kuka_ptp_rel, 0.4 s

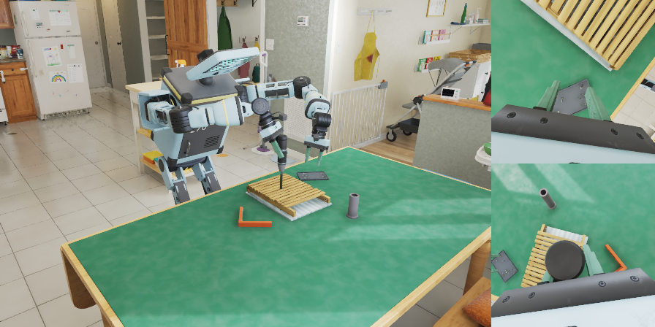R joints 123 12 -83 71 -104 74 -146, 673 -5 266, 45 22 -87, 43 -90 -1, 36. L joints 135 51 -124 88 -66 64 -42, 552 316 111, -1 -22 -98, -94 -33 8, 50. Torso joints 391. Base. Camera 1716 -1017 804, -73 57 -37, 62 78 0

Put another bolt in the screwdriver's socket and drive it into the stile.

R: PTP_REL {A1 1.90, A2 -0.12, A3 0.73, A4 -0.17, A5 0.61, A6 1.16, A7 -0.22}
R: GRIP(26.4)
L: PTP_REL {A1 -1.49, A2 3.83, A3 -1.89, A4 2.59, A5 -13.10, A6 1.11, A7 8.60}
SET_torso({t1 -12.1})
